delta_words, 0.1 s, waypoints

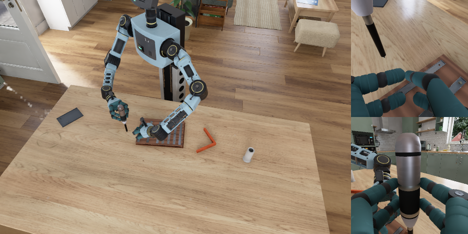R -302 960 806, 56 -1 -83, -83 0 -56, 26, tips 18 -22 130, 19 20 131, -19 21 131, -19 -21 131. L -224 1088 806, -62 57 54, 66 0 75, 0, tips 1 0 132, 19 -13 105, -19 -13 106, -19 13 106. Base. Camera 1166, 0 77 64, 100 1 0

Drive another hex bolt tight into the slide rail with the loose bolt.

R up 1 tipaway 0 close 14t499520492i501469485m501467484r501533483 L right 0 tipaway 0t501499499i500500500m500500500r500500500 B452572500
